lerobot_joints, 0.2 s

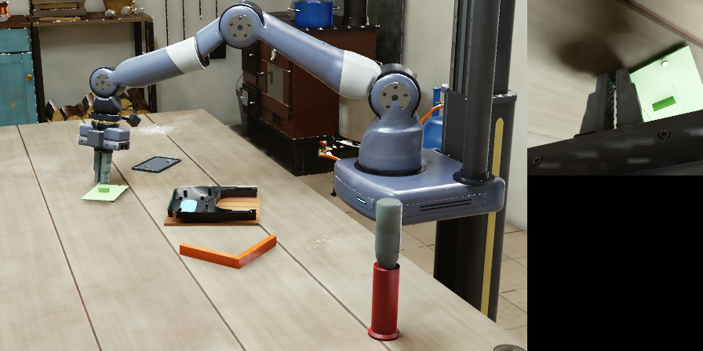R joints 26 71 37 10 67 -73, 675 -256 21, 15 11 -98, -69 72 -2, 6. Torso joints 430. Base. Camera 966 1583 604, -34 -89 -30, -94 35 -1
{"j1.pos": 25.8, "j2.pos": 70.8, "j3.pos": 36.9, "j4.pos": 10.4, "j5.pos": 67.5, "j6.pos": -73.4, "grip.pos": 5, "t1.pos": 430.0, "forward.pos": 0.0, "left.pos": 0.0, "turn_left.pos": 0.0}

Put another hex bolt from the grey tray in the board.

{"j1.pos": 25.7, "j2.pos": 71.0, "j3.pos": 36.8, "j4.pos": 10.4, "j5.pos": 67.5, "j6.pos": -73.3, "grip.pos": 18, "t1.pos": 430.0, "forward.pos": 0.0, "left.pos": 0.0, "turn_left.pos": 0.0}
